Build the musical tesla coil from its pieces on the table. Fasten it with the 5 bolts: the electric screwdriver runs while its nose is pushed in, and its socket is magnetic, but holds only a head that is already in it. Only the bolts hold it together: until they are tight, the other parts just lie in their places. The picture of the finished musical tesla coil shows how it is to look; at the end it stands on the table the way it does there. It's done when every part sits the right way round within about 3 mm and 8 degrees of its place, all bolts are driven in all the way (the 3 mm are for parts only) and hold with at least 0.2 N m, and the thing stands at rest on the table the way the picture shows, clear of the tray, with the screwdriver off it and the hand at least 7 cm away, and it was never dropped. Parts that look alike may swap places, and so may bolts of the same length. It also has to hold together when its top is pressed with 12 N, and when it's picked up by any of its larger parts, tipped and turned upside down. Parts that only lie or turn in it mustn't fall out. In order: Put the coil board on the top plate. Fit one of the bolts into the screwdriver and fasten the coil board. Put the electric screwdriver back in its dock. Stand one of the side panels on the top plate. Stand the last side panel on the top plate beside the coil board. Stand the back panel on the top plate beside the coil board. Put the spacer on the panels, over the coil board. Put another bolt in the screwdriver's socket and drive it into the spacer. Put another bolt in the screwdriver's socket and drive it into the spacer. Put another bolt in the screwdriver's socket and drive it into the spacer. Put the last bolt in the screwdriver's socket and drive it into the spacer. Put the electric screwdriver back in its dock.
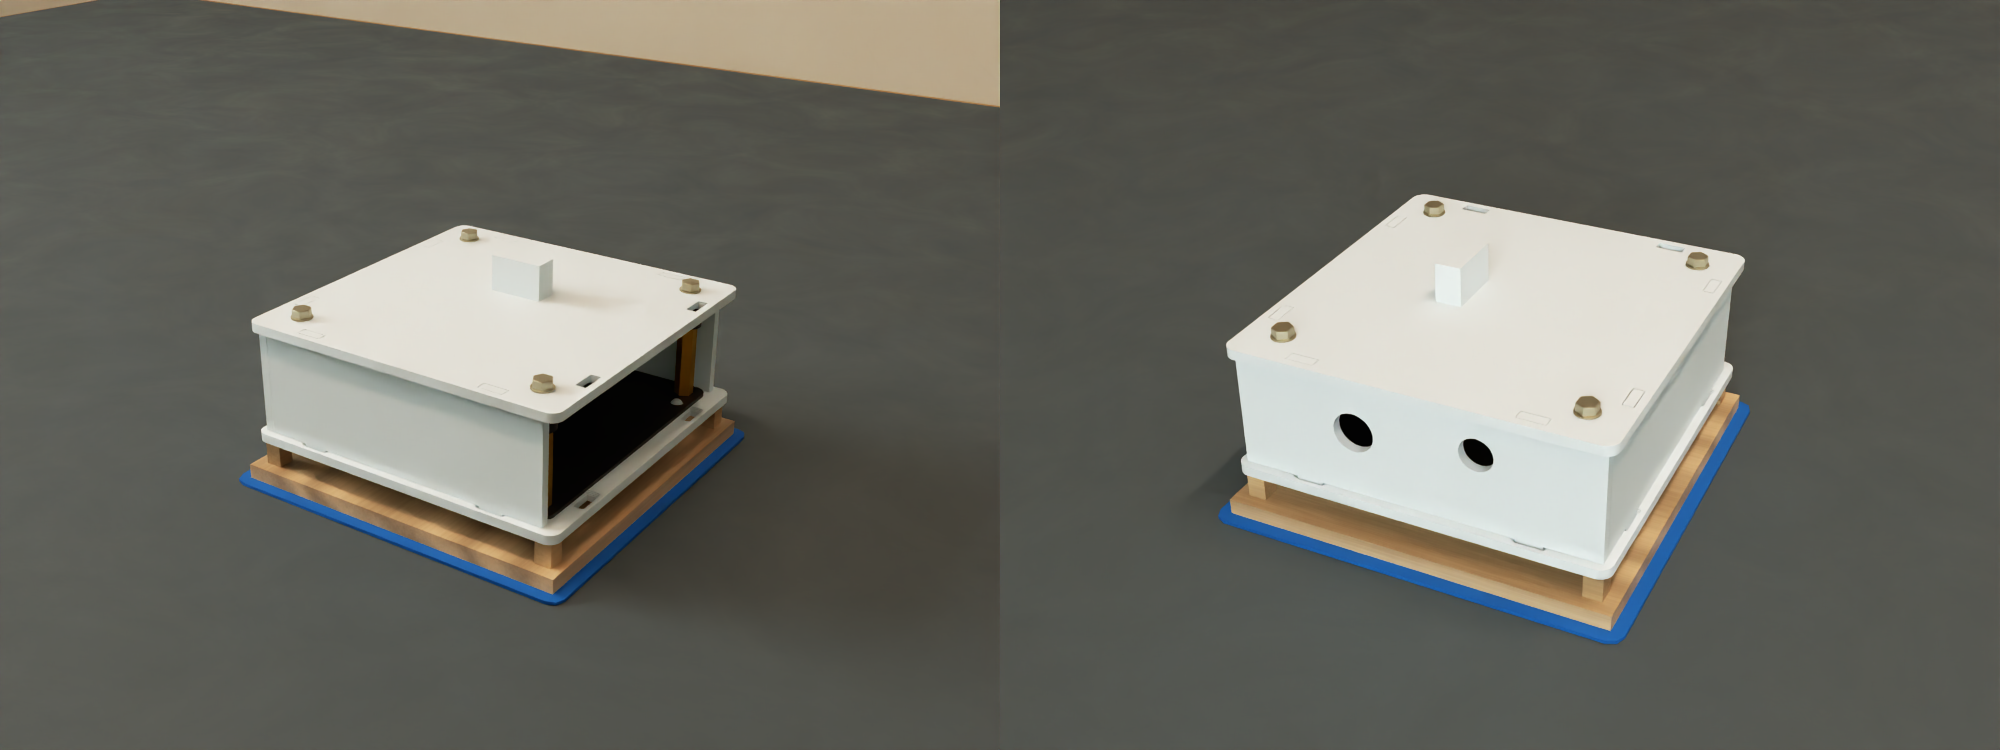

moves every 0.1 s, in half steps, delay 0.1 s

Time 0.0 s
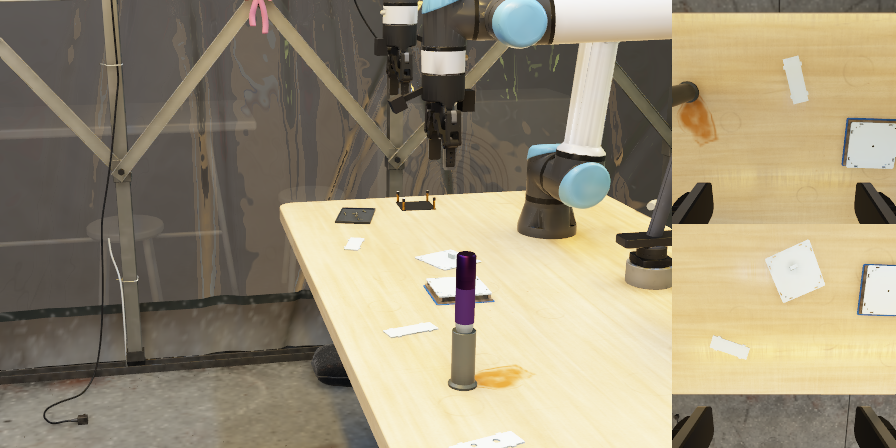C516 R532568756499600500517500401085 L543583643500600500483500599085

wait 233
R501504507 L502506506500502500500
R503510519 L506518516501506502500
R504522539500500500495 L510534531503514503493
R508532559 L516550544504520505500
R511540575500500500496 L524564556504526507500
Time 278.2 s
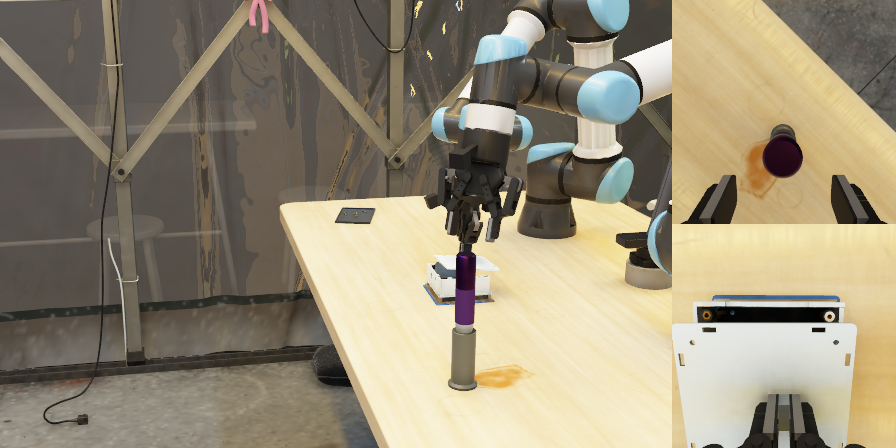C516 R563643702492599491485508599007 L550600592483596478418499558061

R496500501496500501500
R500500500498500501500
hold
hold
hold
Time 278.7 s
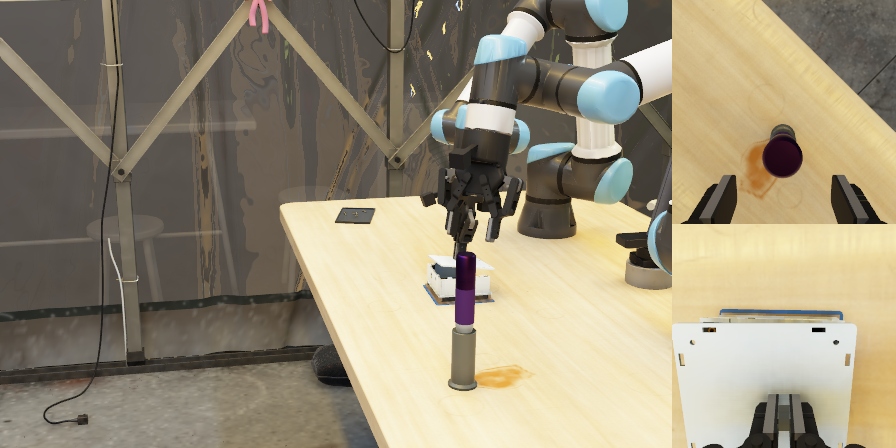C516 R561643702490599486484512598007 L550600592483596478418499558061

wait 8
R500502500
R501506502
R501506502
R500506500
R500506497
hold
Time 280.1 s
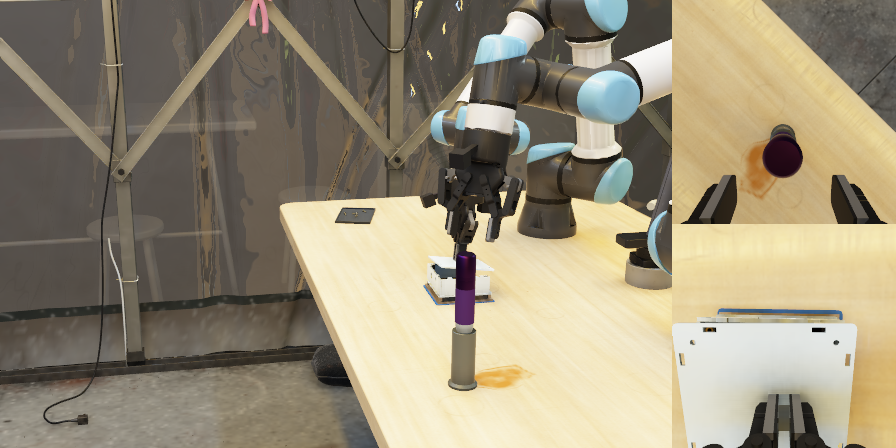C516 R561644702490599487484511598007 L550600592483596478418499558061

R502504496
R500504494
hold
R500506497
R500506497500500500500
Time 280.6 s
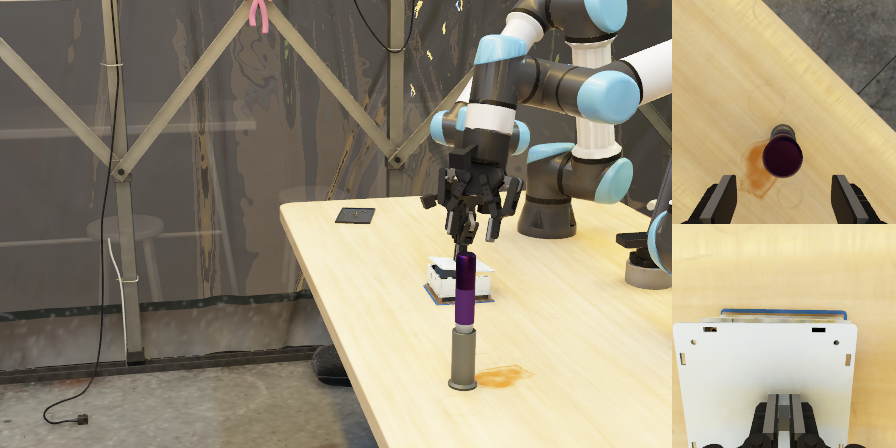C516 R561644701490599487484511598007 L550600592483596478418499558061

R500506497503502500500
R500506497507502502500
R502508499510502502500
R500506500513502502500
R500506500511502501500
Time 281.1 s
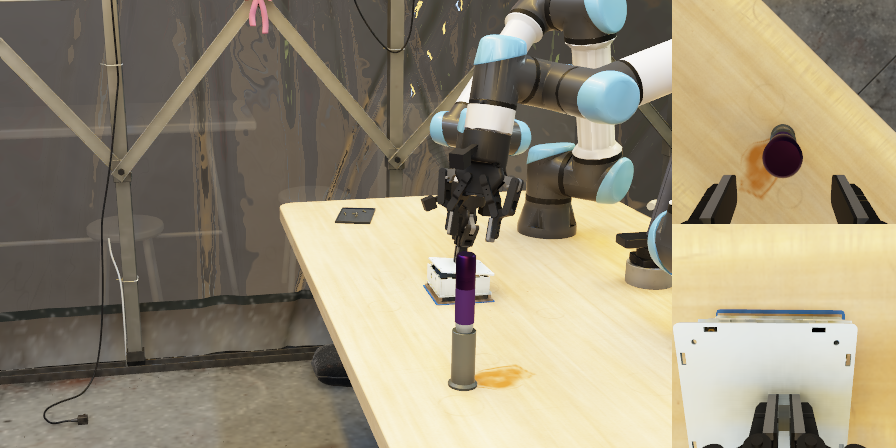C516 R561645701489599493485505599007 L550600592483596478418499558061

R498504501507502502500
R498504504
R500504506501500502500
R500504506
R500504506
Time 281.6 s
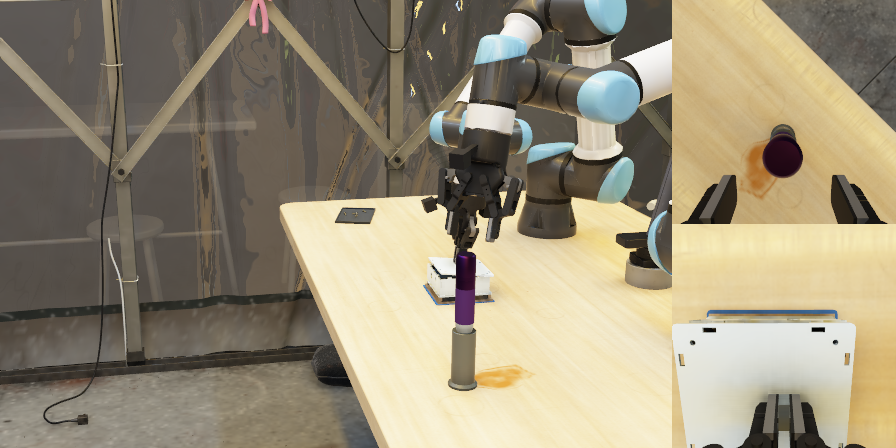C516 R561645701489599498486500599007 L550600592483596478418499558061

hold
R498504504
hold
R498506501
R497506500
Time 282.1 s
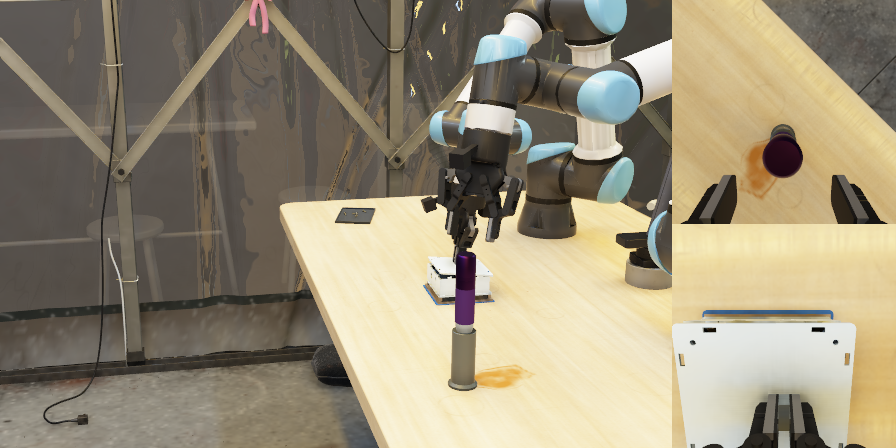C516 R561645702489599498486500599007 L550600592483596478418499558061

R496504498501502502500
R496504498
R499504498500500500500
R499504498
R499504498
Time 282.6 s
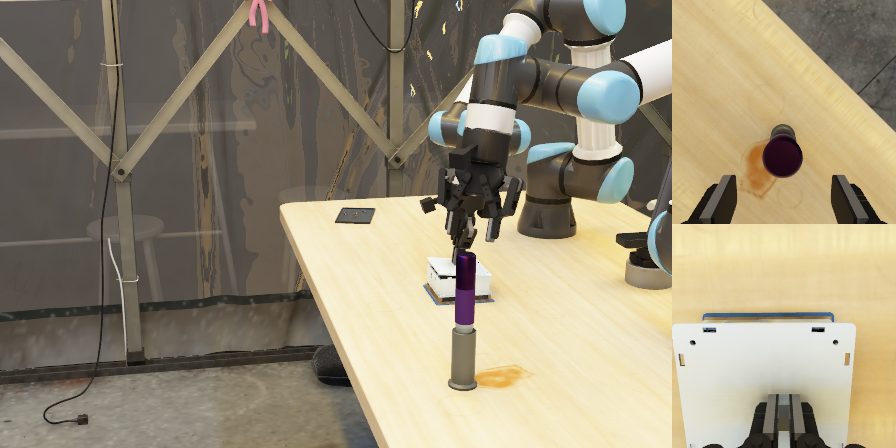C516 R560645702489599499487500599007 L550600592483596478418499558061

R499504498500498500500
hold
hold
hold
hold
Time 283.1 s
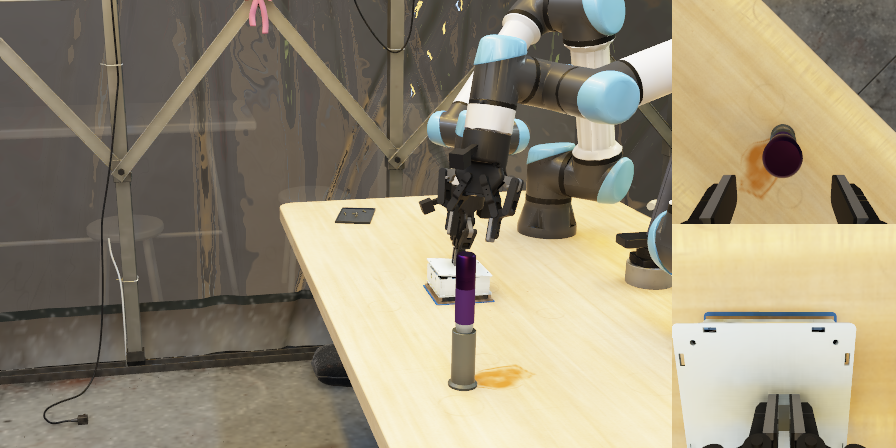C516 R560646701490599499486500599007 L550600592483596478418499558061

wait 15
R499504498500500500500
R499506498500500494500
R496508498501502492500
R496506498501502492500
R497506497502500493500
